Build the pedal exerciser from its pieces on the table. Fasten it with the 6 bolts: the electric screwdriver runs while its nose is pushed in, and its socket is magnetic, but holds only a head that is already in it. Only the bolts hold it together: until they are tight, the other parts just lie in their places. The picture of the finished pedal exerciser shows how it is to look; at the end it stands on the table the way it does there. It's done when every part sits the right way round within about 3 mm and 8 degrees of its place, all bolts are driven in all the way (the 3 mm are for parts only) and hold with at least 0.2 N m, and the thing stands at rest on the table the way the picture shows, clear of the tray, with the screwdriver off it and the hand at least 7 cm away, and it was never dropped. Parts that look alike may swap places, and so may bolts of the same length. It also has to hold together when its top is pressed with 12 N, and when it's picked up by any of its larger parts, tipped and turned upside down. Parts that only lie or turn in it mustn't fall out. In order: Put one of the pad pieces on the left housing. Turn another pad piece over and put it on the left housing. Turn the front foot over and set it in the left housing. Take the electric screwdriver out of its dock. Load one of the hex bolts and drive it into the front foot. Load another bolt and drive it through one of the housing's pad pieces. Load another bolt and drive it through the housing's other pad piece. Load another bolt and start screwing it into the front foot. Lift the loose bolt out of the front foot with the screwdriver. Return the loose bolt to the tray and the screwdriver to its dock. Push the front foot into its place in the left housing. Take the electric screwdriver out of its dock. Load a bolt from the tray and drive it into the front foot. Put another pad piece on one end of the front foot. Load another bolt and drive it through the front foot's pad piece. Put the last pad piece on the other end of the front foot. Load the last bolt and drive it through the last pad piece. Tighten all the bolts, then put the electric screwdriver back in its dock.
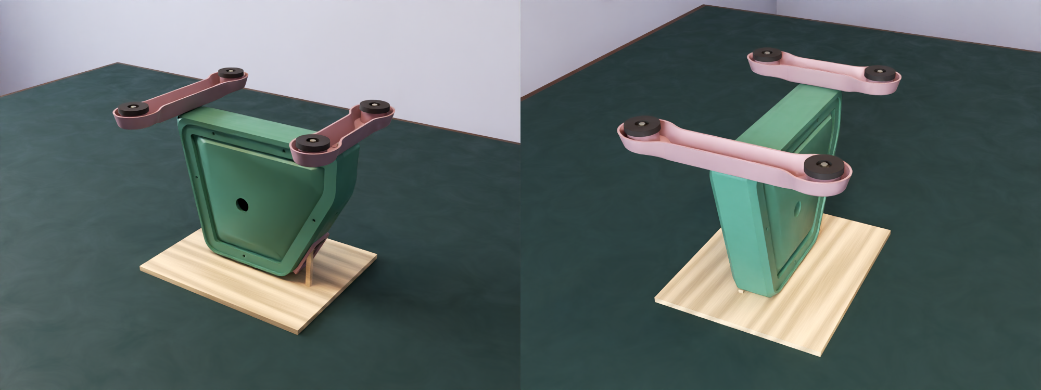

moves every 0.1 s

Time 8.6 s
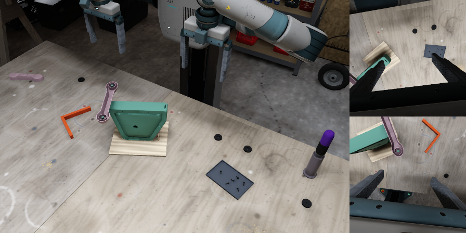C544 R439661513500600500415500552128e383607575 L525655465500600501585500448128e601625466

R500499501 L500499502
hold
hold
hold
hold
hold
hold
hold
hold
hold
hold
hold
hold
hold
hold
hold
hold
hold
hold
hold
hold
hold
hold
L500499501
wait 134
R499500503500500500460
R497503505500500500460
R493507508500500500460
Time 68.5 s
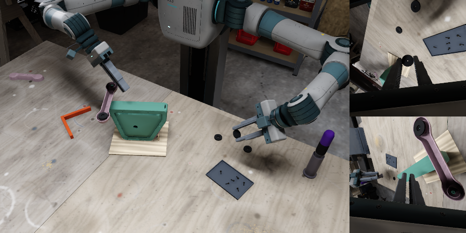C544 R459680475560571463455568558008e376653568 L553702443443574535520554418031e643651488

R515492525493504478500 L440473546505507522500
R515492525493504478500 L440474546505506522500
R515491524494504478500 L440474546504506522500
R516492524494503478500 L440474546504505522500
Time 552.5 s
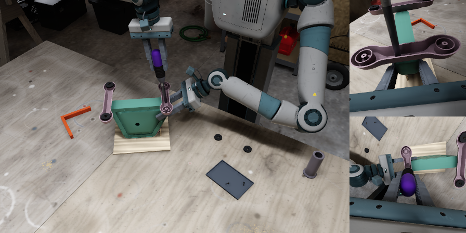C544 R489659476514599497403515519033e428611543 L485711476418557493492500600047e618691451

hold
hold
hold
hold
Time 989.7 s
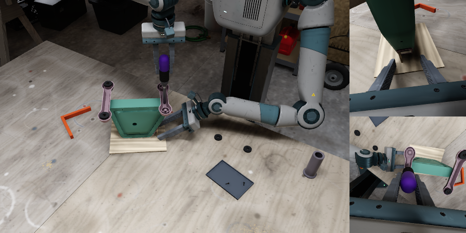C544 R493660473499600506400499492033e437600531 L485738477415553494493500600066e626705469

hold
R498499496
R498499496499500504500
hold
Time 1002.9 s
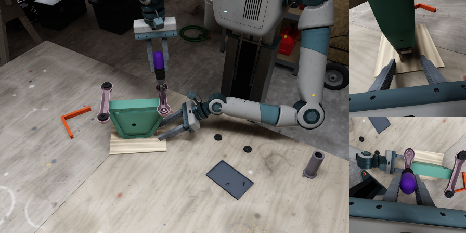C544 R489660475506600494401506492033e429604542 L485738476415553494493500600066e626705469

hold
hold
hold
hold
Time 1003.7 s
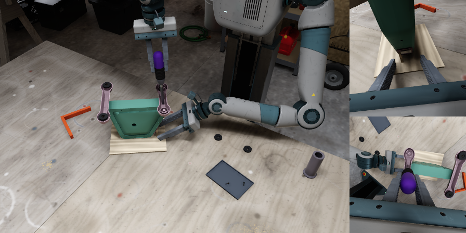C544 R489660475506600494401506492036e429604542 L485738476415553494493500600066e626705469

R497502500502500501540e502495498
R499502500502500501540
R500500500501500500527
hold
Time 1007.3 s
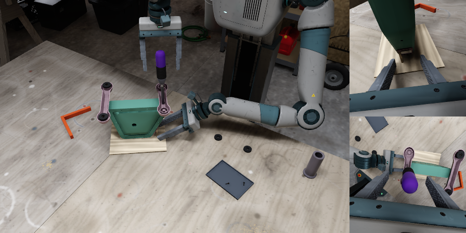C544 R491660477500600492400500492100e430602541 L485738476415553494493500600066e626705469

hold
hold
hold
hold
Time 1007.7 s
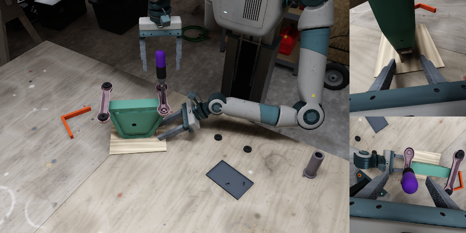C544 R491660477500600492400500492100e430602541 L485738476415553494493500600066e626705469

hold
hold
hold
hold
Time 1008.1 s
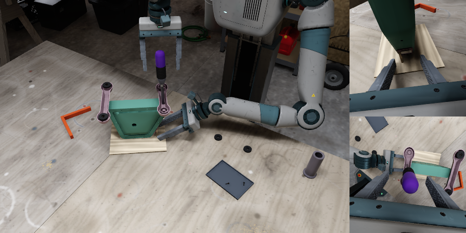C544 R491660477500600492400500492100e430602541 L485738476415553494493500600066e626705469

hold
hold
hold
hold
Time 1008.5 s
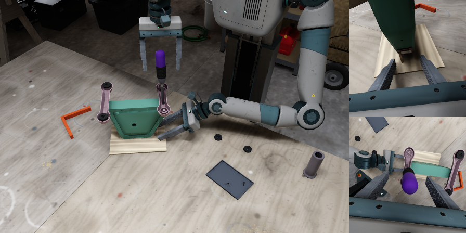C544 R491660477500600492400500492100e430602541 L485738476415553494493500600066e626705469

hold
hold
hold
hold
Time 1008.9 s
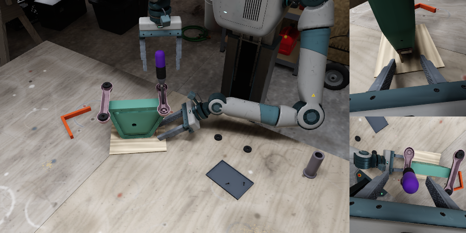C544 R491660477500600492400500492100e430602541 L485738476415553494493500600066e626705469

hold
hold
hold
hold
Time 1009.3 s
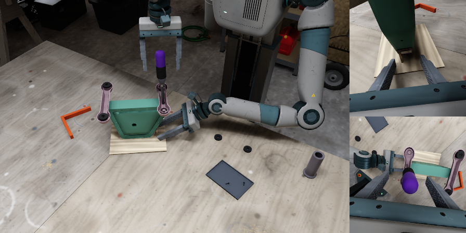C544 R491660477500600492400500492100e430602541 L485738476415553494493500600066e626705469

hold
hold
hold
hold
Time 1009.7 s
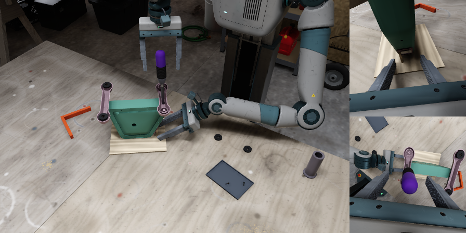C544 R491660477500600492400500492100e430602541 L485738476415553494493500600066e626705469

hold
hold
hold
hold
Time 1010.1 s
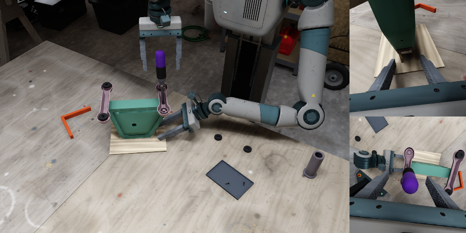C544 R491660477500600492400500492100e430602541 L485738476415553494493500600066e626705469

hold
hold
hold
hold
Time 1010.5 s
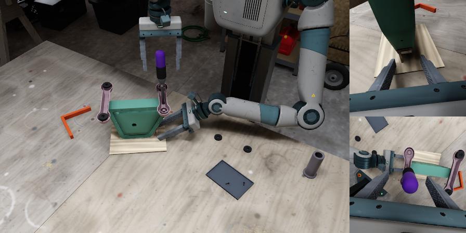C544 R491660477500600492400500492100e430602541 L485738476415553494493500600066e626705469

hold
hold
hold
hold
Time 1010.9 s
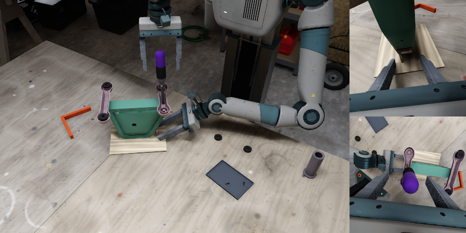C544 R491660477500600492400500492100e430602541 L485738476415553494493500600066e626705469

hold
hold
hold
hold
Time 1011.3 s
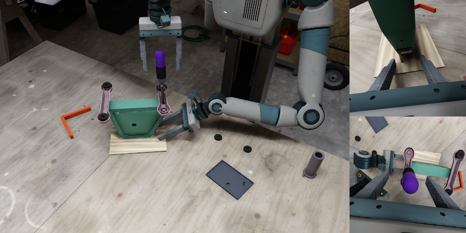C544 R491660477500600492400500492100e430602541 L485738476415553494493500600066e626705469

hold
hold
hold
hold
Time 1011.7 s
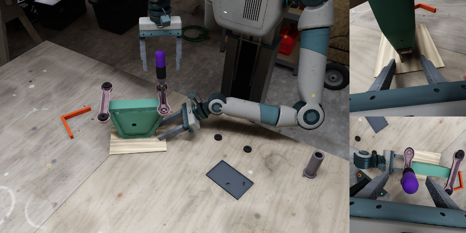C544 R491660477500600492400500492100e430602541 L485738476415553494493500600066e626705469

hold
hold
hold
hold
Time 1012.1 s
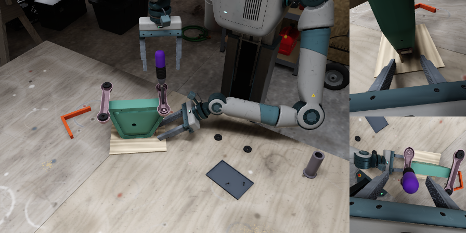C544 R491660477500600492400500492100e430602541 L485738476415553494493500600066e626705469

hold
hold
hold
hold
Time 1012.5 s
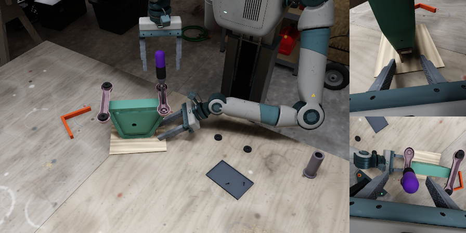C544 R491660477500600492400500492100e430602541 L485738476415553494493500600066e626705469

hold
hold
hold
hold
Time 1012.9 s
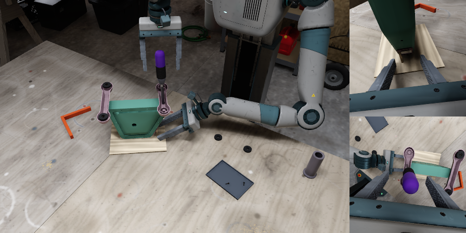C544 R491660477500600492400500492100e430602541 L485738476415553494493500600066e626705469

hold
hold
hold
hold
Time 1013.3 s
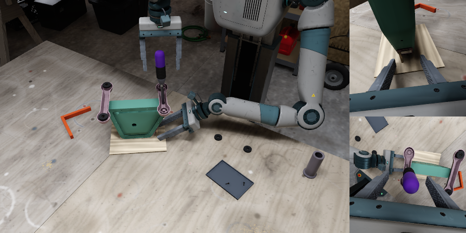C544 R491660477500600492400500492100e430602541 L485738476415553494493500600066e626705469

hold
hold
hold
hold
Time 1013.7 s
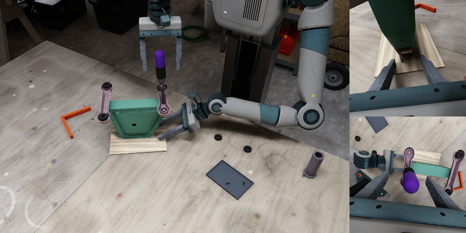C544 R491660477500600492400500492100e430602541 L485738476415553494493500600066e626705469

hold
hold
hold
R500501500500501500500 L506529501
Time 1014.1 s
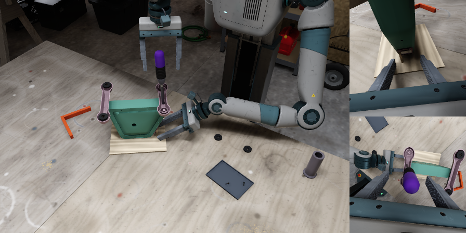C544 R491660477500600492400500492100e430602541 L485738476415553494493500600066e626705469

R500500500500503499500 L505527501
R500500500500506499500 L505524501
R499499500500511498500 L505519501
R498499500500516498500 L504514501
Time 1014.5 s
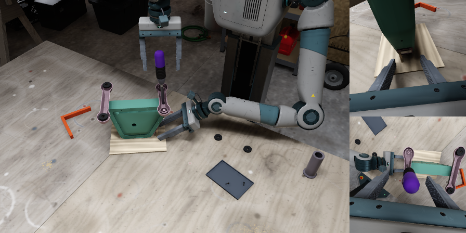C544 R491660477501600492400501499100e430602542 L486738476416554494493500600066e626705469

R498499499501520498500 L504509501
R498499499501523498500 L504504501
R499498499501525497500 L503499501
R501498500501526497500 L503495500501500496460e495492494
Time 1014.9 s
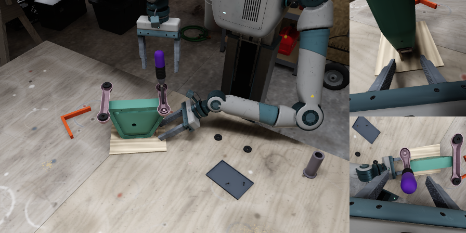C544 R490660476501600492402503520100e430601542 L486738476418557494493500600066e625705468

R501497501501526497500 L502491498500500498460
R501497502501526498500 L501489493500500499460
R501498502501526498500 L502491486500500500483
R501498501501526498500 L502495479
